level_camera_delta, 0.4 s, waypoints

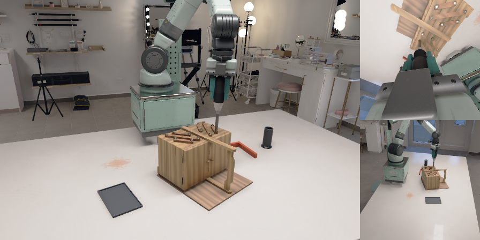R 137 246 894, -1 100 0, -98 -1 20, 35. Camera 549, 1 35 94, 100 -2 0

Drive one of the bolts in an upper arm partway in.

R502506500500501499465
